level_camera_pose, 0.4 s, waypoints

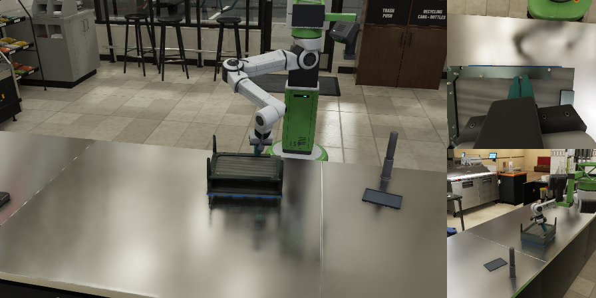R 147 858 1658, -10 92 39, 99 6 10, 6. Base. Camera 965, 0 45 89, 100 1 0
R537715664490592539599506510006 B500500500

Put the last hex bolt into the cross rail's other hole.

R537715665490592539599506510000
